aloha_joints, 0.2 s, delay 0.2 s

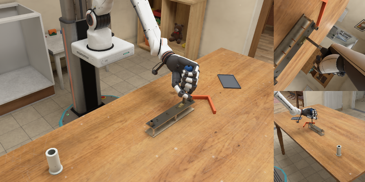R joints 2 31 112 30 -45 -94, 802 -127 167, 61 -77 -18, 74 64 -22, 0, tips 49 92 145, 29 58 91, 8 55 94, -14 49 88, -29 46 85. Torso joints 461. Base. Camera 1249 -845 717, -59 59 -55, 70 72 1
[0.032, 0.542, 1.962, 0.526, -0.784, -1.636, 0.00, 0.049, 0.092, 0.145, 0.029, 0.058, 0.091, 0.008, 0.055, 0.094, -0.014, 0.049, 0.088, -0.029, 0.046, 0.085, 0.461, 0.000, 0.000, 0.000]

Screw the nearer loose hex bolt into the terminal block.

[0.033, 0.550, 1.960, 0.519, -0.792, -1.631, 0.00, 0.049, 0.093, 0.145, 0.029, 0.066, 0.084, 0.008, 0.064, 0.083, -0.015, 0.057, 0.075, -0.031, 0.054, 0.068, 0.461, 0.000, 0.000, 0.000]
